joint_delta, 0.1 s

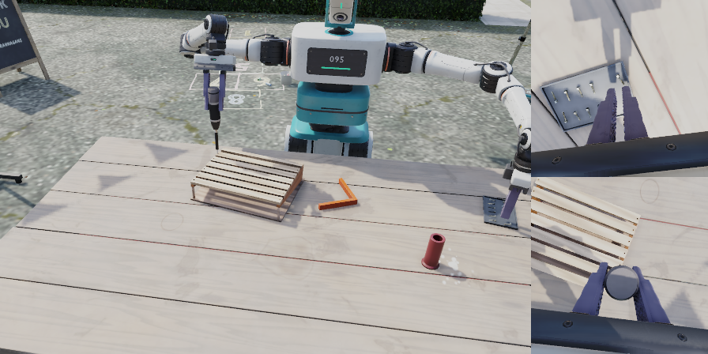R joints 104 93 -71 129 -82 100 -144, 356 -391 265, 35 0 -94, 1 -100 0, 36. L joints 94 63 -110 60 -80 77 64, 495 554 43, 0 0 -100, 93 -36 0, 10. Torso joints 298. Base. Camera 1634 -20 875, -82 -13 -56, -15 99 0

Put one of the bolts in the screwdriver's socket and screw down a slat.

R501499501500501502501484 B500500500
